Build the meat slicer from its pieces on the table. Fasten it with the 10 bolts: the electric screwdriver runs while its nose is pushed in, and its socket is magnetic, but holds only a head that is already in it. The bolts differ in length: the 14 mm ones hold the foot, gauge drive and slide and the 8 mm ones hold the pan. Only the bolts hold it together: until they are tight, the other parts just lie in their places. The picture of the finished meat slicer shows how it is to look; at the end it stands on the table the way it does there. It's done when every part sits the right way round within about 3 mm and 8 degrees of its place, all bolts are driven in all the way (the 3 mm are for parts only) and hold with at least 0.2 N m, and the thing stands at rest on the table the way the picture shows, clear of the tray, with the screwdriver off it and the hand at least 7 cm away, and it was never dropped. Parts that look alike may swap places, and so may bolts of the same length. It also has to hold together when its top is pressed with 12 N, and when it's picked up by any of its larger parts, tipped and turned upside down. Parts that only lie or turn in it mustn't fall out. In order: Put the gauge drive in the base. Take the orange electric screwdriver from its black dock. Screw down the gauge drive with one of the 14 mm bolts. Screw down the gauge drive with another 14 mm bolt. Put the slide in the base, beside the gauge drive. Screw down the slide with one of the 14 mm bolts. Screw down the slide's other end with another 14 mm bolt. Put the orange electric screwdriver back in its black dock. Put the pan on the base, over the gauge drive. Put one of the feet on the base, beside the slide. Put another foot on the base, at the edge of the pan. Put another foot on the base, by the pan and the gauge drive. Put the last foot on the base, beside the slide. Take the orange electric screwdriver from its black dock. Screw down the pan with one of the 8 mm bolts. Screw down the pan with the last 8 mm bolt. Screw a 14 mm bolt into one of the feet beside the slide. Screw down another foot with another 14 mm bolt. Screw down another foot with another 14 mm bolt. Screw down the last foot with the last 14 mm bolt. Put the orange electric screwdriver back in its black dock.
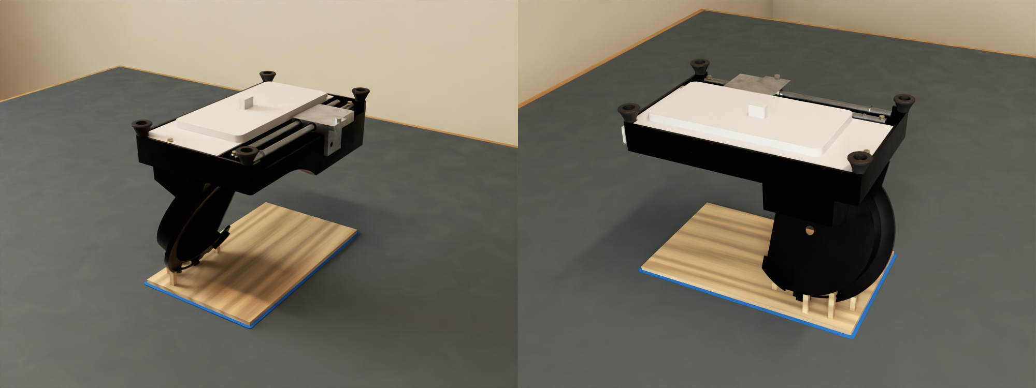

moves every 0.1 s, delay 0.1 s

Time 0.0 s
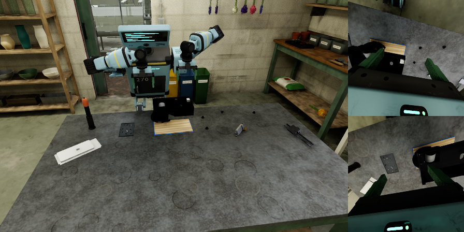C532 R448637550500600500599500511110e374602552 L518635579500600500599500512110e571572634

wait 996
B500504500
B500509500
B500515500
B500520500
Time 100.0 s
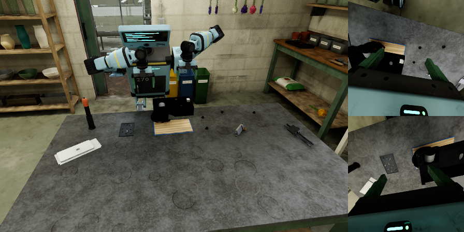C532 R449637550500600500599500511110e375602553 L519635579500600500599500512110e573572635

B500524500
B501528500
B501531500
B500534500
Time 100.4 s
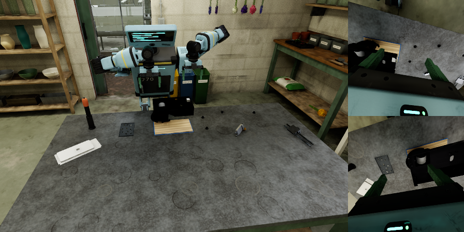C532 R460637551500600500599500511110e386602554 L529635580500600500599500512110e583572636

B500535500
B500535500
B500535500
B501534500
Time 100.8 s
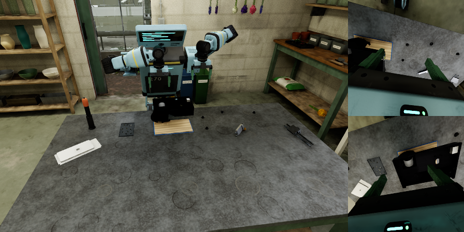C532 R475637553500600500599500511110e401602555 L545635582500600500599500512110e598572637

B501531500
B500528500
B500525500
B500520500
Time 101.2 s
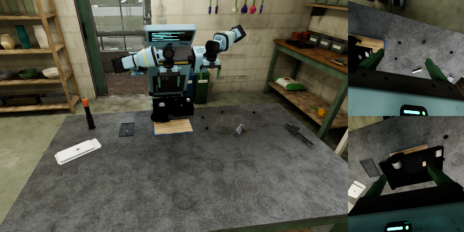C532 R490637554500600500599500511110e415602557 L559635583500600500599500512110e612572639

B500515500
B500510500
B500505500
hold
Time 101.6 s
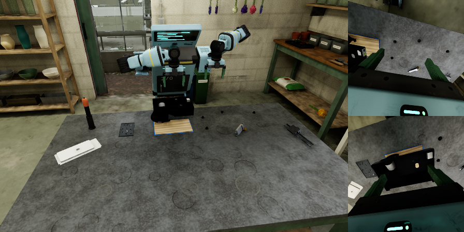C532 R497637555500600500599500511110e422602558 L567635584500600500599500512110e619572640

hold
hold
hold
hold
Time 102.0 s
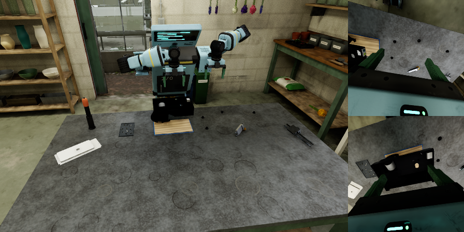C532 R497637555500600500599500511110e422602558 L566635584500600500599500512110e620572640

hold
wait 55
L501500500
L502499500500499500500
L504498501499498500500
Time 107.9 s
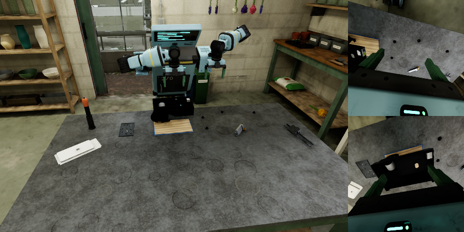C532 R497637555500600500599500511110e422602558 L567635584500600500599500512110e620572640

L506498501499497501500
L508498501499497501500e503501509
L509497502499496501500
L510497503499495501500e504503513
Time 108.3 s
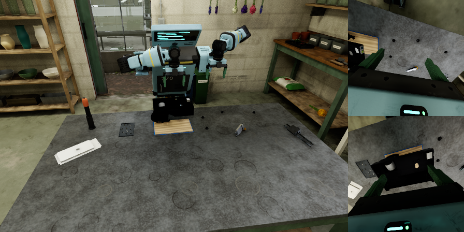C532 R497637555500600500599500511110e422602558 L569635585499600499599501516110e621573643

L512497503498495501500
L513496503498494501500e505506516
L514496504498494502500e505507517
L514497504498494503500e507509518
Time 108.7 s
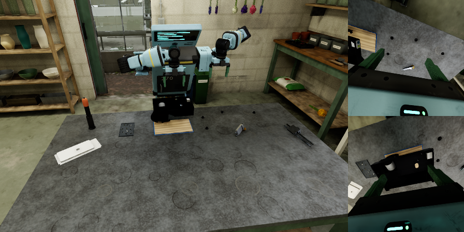C532 R497637555500600500599500511110e422602558 L574633586497600496597504524110e624576649

L514498505498493503500
L515498506498493503500e508513518
L515499506498493504500e507514518
L514500506498493505500e508516517
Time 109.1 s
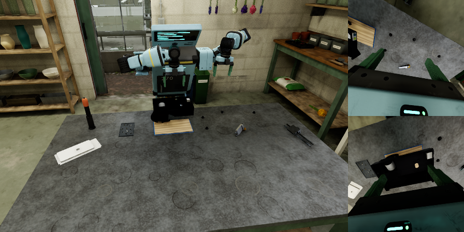C532 R497637555500600500599500511110e422602558 L581632588492599492594510533110e627581657

L512501506499494505500
L511502506499495506500e508521514
L510503505499495506500
L508503505498495506500e508524511
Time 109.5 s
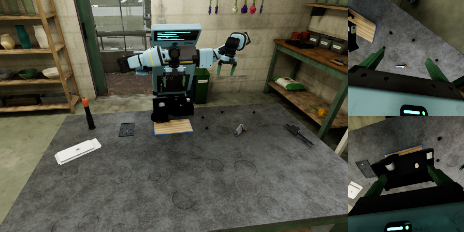C532 R497637555500600500599500511110e422602558 L586632591485598489589519541110e631590664

L506505504499496507500
L503506503499498507500
L501506502499499506500e507525502
L499507501500499506500e507525498
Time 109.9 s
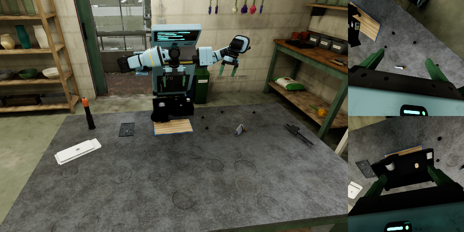C532 R497637555500600500599500511110e422602558 L589634592475596486584529546110e635601667

L497507500500500506500e507525495
L495506498500502506500e507525491
L492506497500503506500e506523487
L490506496501504505500e505522485
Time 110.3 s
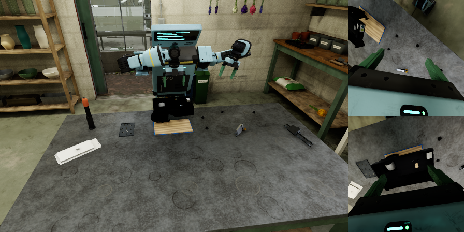C532 R497637555500600500599500511110e422602558 L588637592466593485581537545110e638612666

L489505496501505503500
L488504496501505502500
L487502494500505502500e503513478
L486503494501506501500e502509478
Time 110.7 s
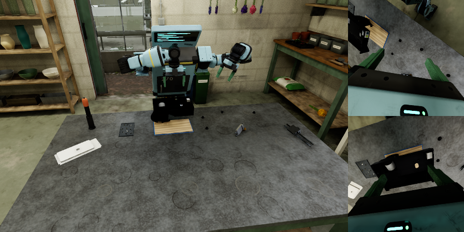C532 R497637555500600500599500511110e423602558 L583639591460591489582541540110e640621658

Re500500500 L486502495501507499500e500505477
L486502495500507498500e500502477
L486500495500507497500e499501475
L487499496501507496500e498497475
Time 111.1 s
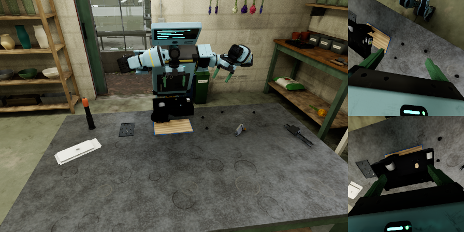C532 R497637555500600500599500511110e422602557 L577640588459591494586540532110e640624647

L487498496501506496500e497493477
Re501503501 L489498496500506495500e497491479
L490498497500506494500e496489480
Re501503501 L491495498500505493500e495486479
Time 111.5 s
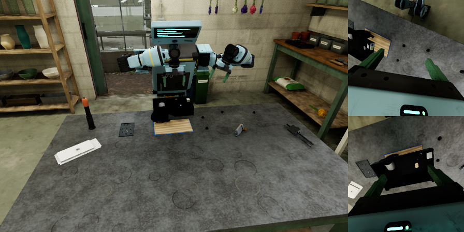C532 R497637555500600500599500511110e422601558 L571640586465594499591534524110e639622637

L492496497500504492500e495483483
L494497499500504492500e494486484
L495495498500504493500e494483487
L496498499500503493500
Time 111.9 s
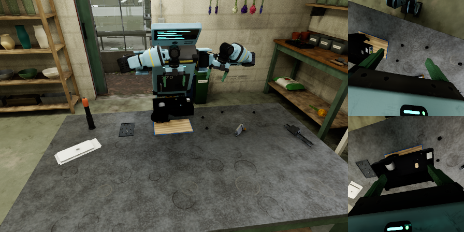C532 R497636555500600500599500511110e422602558 L568638585476597501596523517110e637615629

L497497498499502493500e494484490
L498497499500502493500
L499497499500502493500e494485494
Re500500501 L499498499500501494500
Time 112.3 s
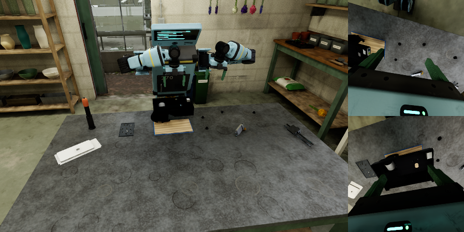C532 R497636555500600500599500511110e422602558 L567637585487599501598513513110e634609624

L500497499499500495500e495488497
L500497499499501495500
L500498500500501496500e497490498
L500499500500500497500
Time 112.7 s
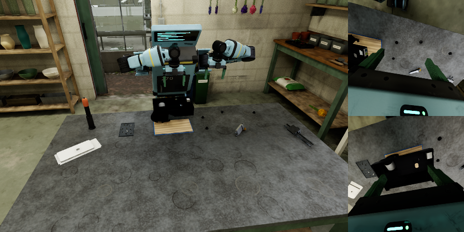C532 R497637555500600500599500511110e422602558 L566636584496600501599503512110e631602622

L501499500499500498500
L501499500500500498500
L500499500500500499500
hold
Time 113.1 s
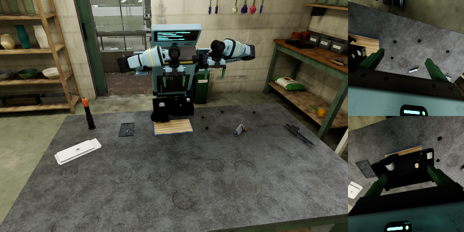C532 R497637555500600500599500511110e422602558 L567635584499600500599500512110e631601622

hold
hold
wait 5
L501501498500499499493
L503504495500495499500
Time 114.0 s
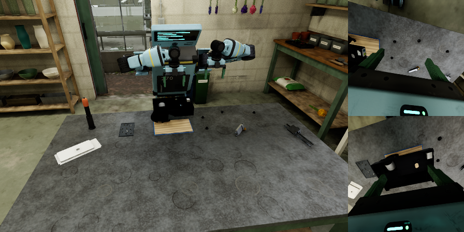C532 R497637555500600500599500511110e422602558 L567635584500600500599500512110e631601622

L505509490500489498460e499499498
L508515482500482495460
L511521475499475493460
L513527471499470493460
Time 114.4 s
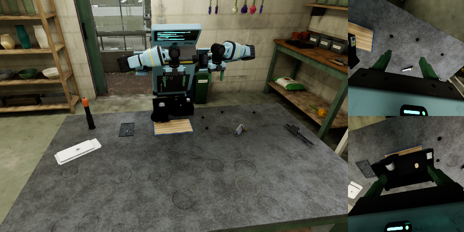C532 R497637555500600500599500511110e422601558 L569640578505600501594495533067e630601620

L515530468497467492468e493503484
L515531467496466491500
L515530467495466491500
L515529466494466491500
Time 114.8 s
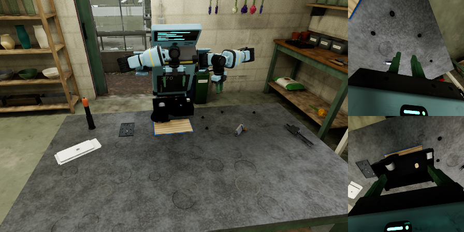C532 R497637555500600500599500511110e422602558 L576654564517598502565487575028e627603612

L515529466493467491500e487504478
L515528467492468490500
L515527467490468490500
L515528467489467490500
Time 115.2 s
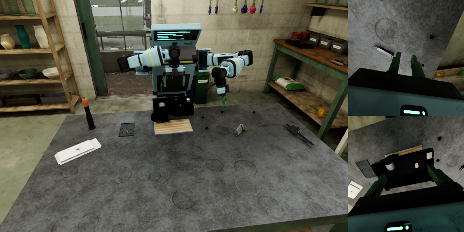C532 R497637555500600500599500511110e422601558 L582666549530595504519490598028e621605602

L515528466489468490500
L514527467488469490500e480509477
L514527466486469490500
L514527467485470490500
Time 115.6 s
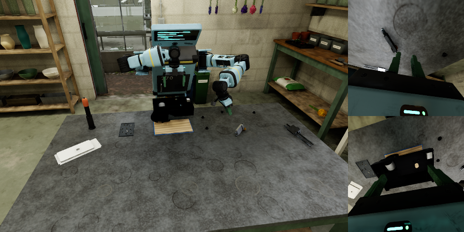C532 R497637555500600500599500511110e422601558 L589679535542591506470508595028e613610592

L514527469485471490500
L512525471486474490500
L509520476488479492500
L505513484491486495500
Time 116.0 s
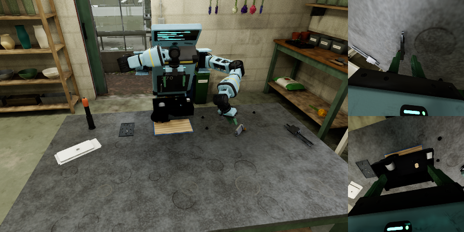C532 R497637555500600500599500511110e422601558 L595690522552585508437532571028e603618583

L503507491495492497500
L501503496
hold
L500499499499500500500
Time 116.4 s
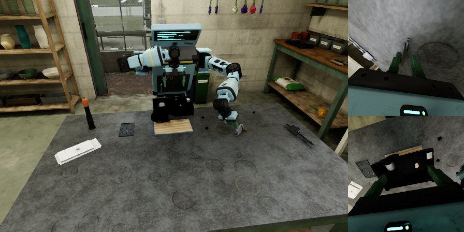C532 R497637555500600500599500511110e422601558 L596693518555583508431539561028e598622579

hold
L500500500
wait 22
L501501500
L502503500
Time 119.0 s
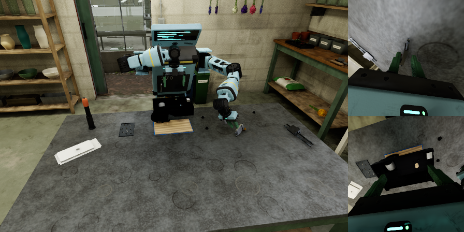C532 R497637555500600500599500511110e422601558 L596693518555583507431539561028e598622579

L504506500
L507510500
L509512501
L508511502
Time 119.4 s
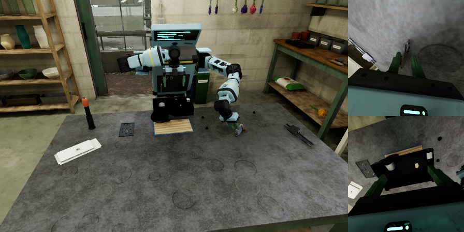C532 R497637555500600500599500511110e422601558 L598696518555583507431540561028e598623580

L507510501
L506509501
L505508501
L504506500
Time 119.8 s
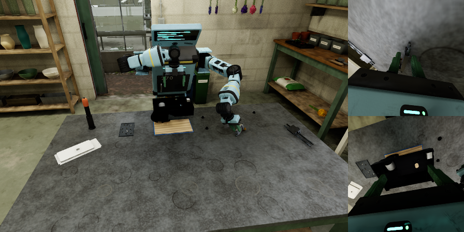C532 R497637555500600500599500511110e422601558 L601700519555583507431539561028e600626580

L503504500
hold
hold
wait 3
L500500500500500500472
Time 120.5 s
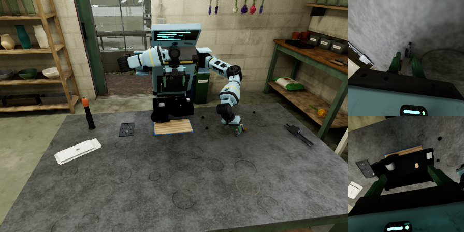C532 R497637555500600500599500511110e422601558 L602702519555583507431539561028e600627580

hold
hold
hold
hold
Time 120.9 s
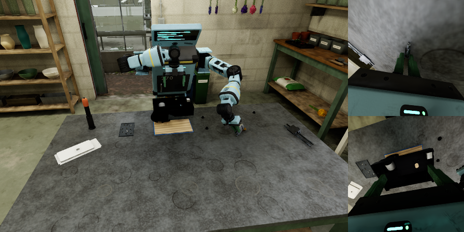C532 R497637555500600500599500511110e422601558 L602702519554584507431539561012e600627580

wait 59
R500500499500502499495 L500499500
R501499498500505498500e496494503 L500496500
R501498497501510496460e492491504 L499490500499500500500e502492501
R501496495502518493460 L498483500498499501500
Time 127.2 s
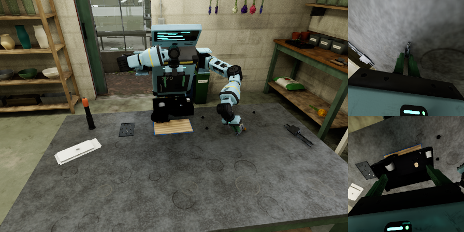C532 R497636554503600500600497503091e420599559 L602700519554584507431540561012e601625581

R501496492504524490464 L497475499496498502500
R501497490505527489500 L494470501494497504500
R501495489506530488500e480503503 L492462500491496506500
R502494490508530488500 L490459500489495507500
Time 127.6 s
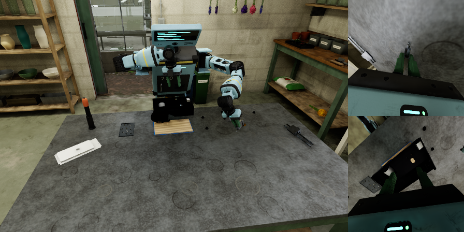C532 R498635550518598502593484468055e415601559 L600689519550587502427541555012e604620583

R502494490509529488500 L489458500488494508500
R502494490511530488500 L488457500488494509500
R502494490512529488500 L488456500488494509500
R502494490513528488500e484505504 L488456501488494510500
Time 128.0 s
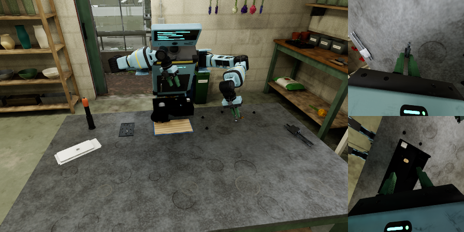C532 R499632546537593504565477428055e407603561 L595670519538592489418539541012e611611590

R502494490515527489500 L487457501489494510500
R502493490517527489500 L487457500490494510500
R502494490518526489500 L487457500490494510500e506485513
R502493490518525489500 L486456500490494511500
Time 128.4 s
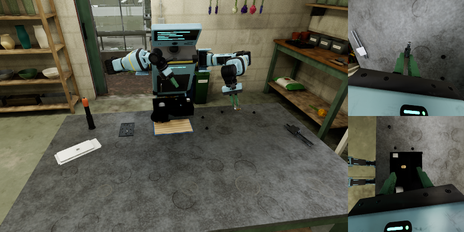C532 R500629541555583506526490404055e401606562 L589651519525594476409531527012e616605597

R501493490520524489500 L486456500490494512500
R501492489521523489500e488506504 L485458500490494512500
R501494489521522490500 L481464500491494512500
R501494491520519491500 L474471501491494512500
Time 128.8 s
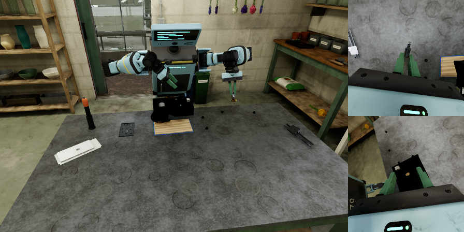C532 R500626537570571507490519402055e395610564 L583632519511592464402517514012e618599601

R501497493517514492500 L466483504492494513500
R501496495511509495500 L458490505492494513500
R500498497506506497500 L453495506493494514500
L452497507493494515500e496499498
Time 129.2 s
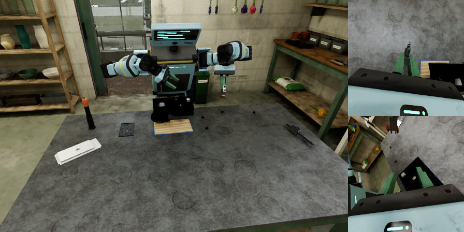C532 R501624534578562507475541412055e393613565 L566626521497588453400498503012e618598602

Re500499500 L452498507493495515500
L452498508493495515500
R501498500500500500500 L452496508494495515500
L453500509495496515500
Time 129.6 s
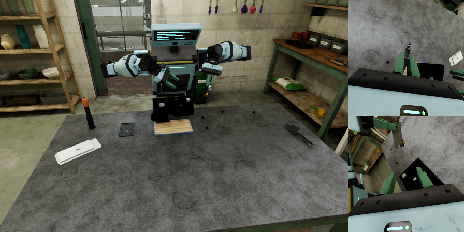C532 R501624534579561506474542413055e392612565 L545625524482580443403475496012e616597601

R500500500 L453498509495496516500
L453498509495496516500
L455497508496496515500
L459498508497497514500e486500488
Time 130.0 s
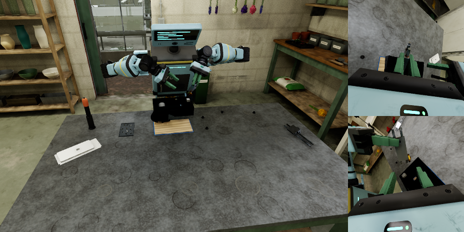C532 R501624534579561507474543413055e392613565 L524624528468570436412453493012e612598596

L467498506497498511500
L478498504498499508500
R500499500 L488498502499499505500
hold
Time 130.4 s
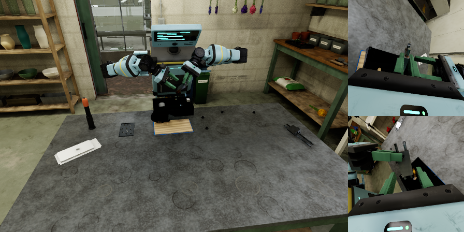C532 R501624534579561507474543413055e392613565 L511623531460562432421440492012e607598591

hold
hold
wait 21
R501501500
R504503501
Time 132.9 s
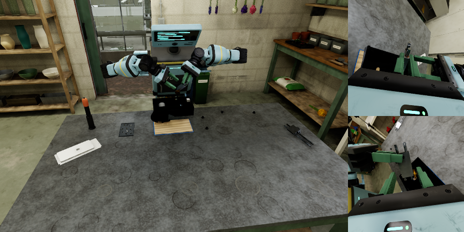C532 R501624534579561507474543413055e392613565 L511623531460562432421440492012e607599591

R507505501
R510508502500499500500
R511509502
R510508501
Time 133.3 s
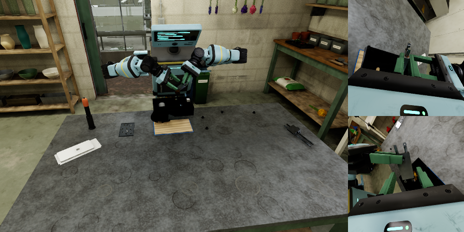C532 R503626534579561507475542413055e394614564 L511623531460562432421440492012e607599591

R508506500
R506504500
R503502500
hold
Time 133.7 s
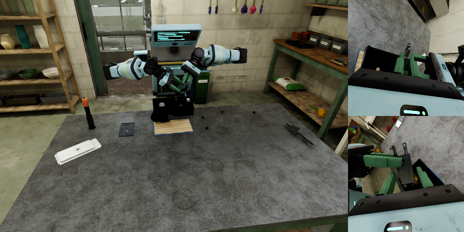C532 R507629534579561507475542413055e396615562 L511623531460562432421440492012e607599591

hold
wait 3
R500500500500500500460
R500500500500500500460
R500500500500500500460
